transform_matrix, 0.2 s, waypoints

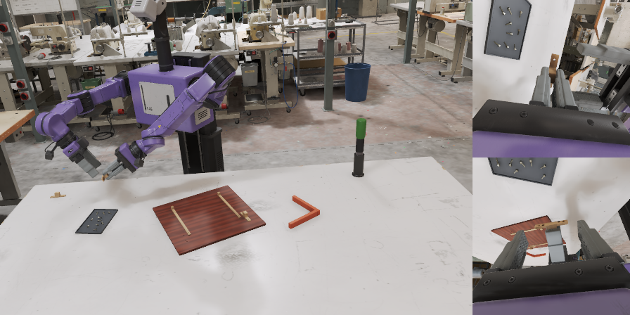R 563 74 944, -31 41 -86, -69 -72 -9, 82. L 537 101 916, 65 -57 -50, 31 -41 86, 11. Base. Camera 1343 1226 1562, -74 -51 -43, -54 84 -7
right matrix: 0.654 -0.688 -0.314 0.563 -0.560 -0.720 0.411 0.074 -0.509 -0.092 -0.856 0.944; gripper: 0.082
left matrix: 0.697 0.308 0.647 0.537 0.712 -0.405 -0.574 0.101 0.086 0.861 -0.502 0.916; gripper: 0.011
base: 0.000 0.000 0.000

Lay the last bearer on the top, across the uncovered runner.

right matrix: 0.654 -0.692 -0.306 0.570 -0.569 -0.716 0.404 0.065 -0.499 -0.091 -0.862 0.962
left matrix: 0.696 0.308 0.649 0.537 0.713 -0.405 -0.573 0.101 0.086 0.861 -0.501 0.916; gripper: 0.000
base: 0.000 0.000 0.001
